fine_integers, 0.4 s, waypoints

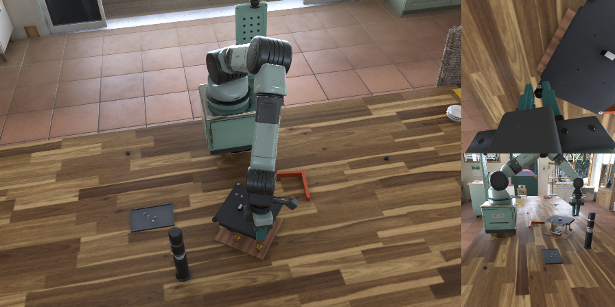R 534 -35 143, 1 0 -100, -100 0 -1, 18. Camera 1272 -223 1213, -71 11 -70, 18 98 -3
53441,-3450,14279,-22130,22183,-77,1783

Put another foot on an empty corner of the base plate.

53405,-3647,12879,-22107,22194,-94,1481
